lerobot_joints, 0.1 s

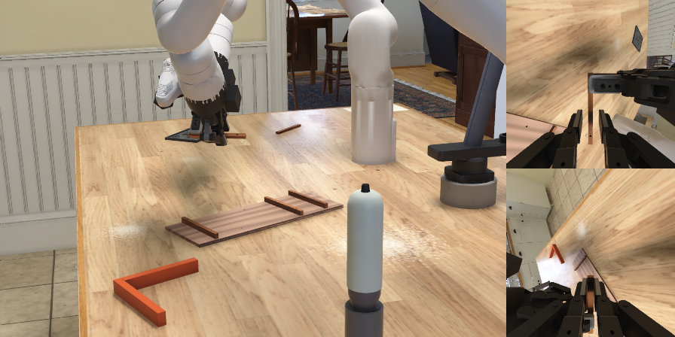R joints -38 37 -43 128 -70 19 47, 471 -173 146, 30 64 -71, -30 -64 -71, 9. L joints 16 49 -22 86 -38 50 21, 438 -124 144, -30 -64 -71, -30 -64 70, 24. Camera 678 1230 450, -21 -94 -27, -97 22 -3
{"right_j1.pos": -38.3, "right_j2.pos": 36.8, "right_j3.pos": -42.8, "right_j4.pos": 127.9, "right_j5.pos": -70.4, "right_j6.pos": 18.8, "right_j7.pos": 47.2, "right_grip.pos": 10, "left_j1.pos": 16.1, "left_j2.pos": 48.9, "left_j3.pos": -21.8, "left_j4.pos": 85.7, "left_j5.pos": -38.2, "left_j6.pos": 50.0, "left_j7.pos": 20.5, "left_grip.pos": 28}

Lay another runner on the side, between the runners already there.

{"right_j1.pos": -38.4, "right_j2.pos": 36.8, "right_j3.pos": -42.8, "right_j4.pos": 127.9, "right_j5.pos": -70.4, "right_j6.pos": 18.8, "right_j7.pos": 47.3, "right_grip.pos": 0, "left_j1.pos": 16.2, "left_j2.pos": 49.3, "left_j3.pos": -21.4, "left_j4.pos": 83.7, "left_j5.pos": -37.8, "left_j6.pos": 51.3, "left_j7.pos": 19.7, "left_grip.pos": 28}
